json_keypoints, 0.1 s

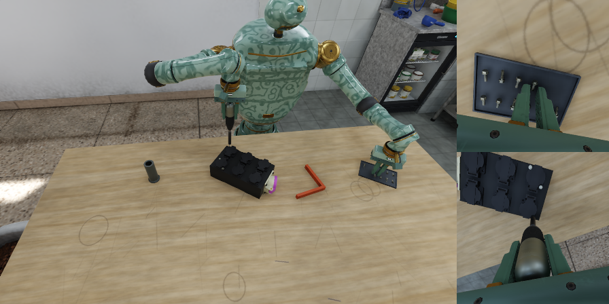R 396 -235 247, 2 0 -100, -16 -99 0, 34. L 563 382 22, 0 0 -100, -57 -82 0, 10. Base. Camera 1116 -328 797, -69 8 -72, 12 99 1
{"right": {"points": [393.7, -234.6, 367.3, 400.2, -207.7, 247.4, 391.6, -261.3, 247.3]}, "left": {"points": [563.0, 382.4, 142.2, 554.3, 369.9, 22.2, 571.5, 394.6, 22.1]}, "base": [0.0, 0.0, 0.000]}

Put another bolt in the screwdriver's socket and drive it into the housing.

{"right": {"points": [393.6, -234.6, 368.2, 399.3, -212.6, 248.3, 392.3, -256.5, 248.2]}, "left": {"points": [563.3, 382.5, 138.5, 554.8, 369.9, 18.6, 572.0, 394.6, 18.5]}}
